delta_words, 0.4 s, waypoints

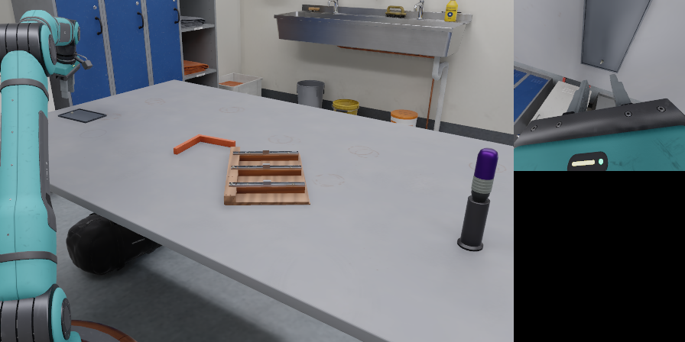R -677 440 1697, -19 96 22, -13 20 -97, 38. Base. Camera 526, 0 41 91, 100 1 0

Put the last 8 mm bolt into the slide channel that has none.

R right 7 down 14 near 6 tipaway 7 cw 22 tipleft 21 close 26 B500500500
